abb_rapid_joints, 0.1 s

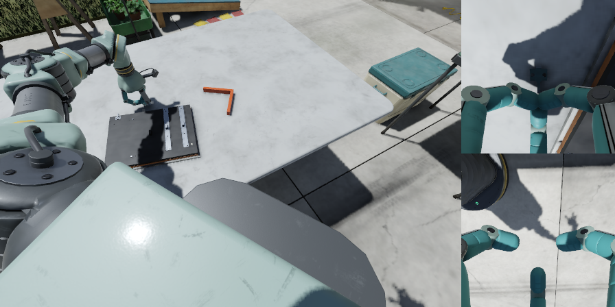R joints 133 66 -126 122 -106 102 -98, 384 -344 1029, 0 0 -100, 43 -90 0, 43, tips 0 -30 133, 26 15 133, -25 14 133. L joints 55 68 -69 53 -119 87 -137, 427 652 775, -1 0 -100, -7 -100 0, 0, tips 0 7 129, 6 -4 129, -6 -3 128. Torso joints 355. Base. Head 30 59. Camera 84 35 1374, 45 26 -85, 50 -87 0
T_ROB_R: MoveAbsJ [133.1,65.6,-126.3,121.7,-105.9,101.8,-97.5], vmax, fine, tool0;
T_ROB_R: g_MoveTo 43.3;
T_ROB_R: Set_thumb [0.0,-30.3,133.0];
T_ROB_R: Set_index [25.7,14.5,132.9];
T_ROB_R: Set_middle [-25.4,14.4,132.6];
T_ROB_L: MoveAbsJ [55.1,67.8,-68.7,52.6,-118.8,87.4,-137.1], vmax, fine, tool0;
T_ROB_L: g_MoveTo 0.0;
T_ROB_L: Set_thumb [0.0,7.0,128.7];
T_ROB_L: Set_index [6.2,-3.5,128.5];
T_ROB_L: Set_middle [-6.4,-2.9,128.1];
Set_torso [354.6];
Set_base [0.0,0.0,0.0];
Set_head [30.0,58.5];

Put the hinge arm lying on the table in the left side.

T_ROB_R: g_MoveTo 43.5;
T_ROB_R: Set_thumb [0.0,-30.2,133.0];
T_ROB_R: Set_index [25.9,14.5,133.0];
T_ROB_R: Set_middle [-25.6,14.6,132.7];
T_ROB_L: MoveAbsJ [54.4,67.3,-68.7,51.9,-118.4,86.5,-137.2], vmax, fine, tool0;
T_ROB_L: g_MoveTo 10.4;
T_ROB_L: Set_thumb [0.0,13.4,132.4];
T_ROB_L: Set_index [11.3,-6.3,132.2];
T_ROB_L: Set_middle [-11.6,-6.8,132.8];
Set_head [29.9,58.5];
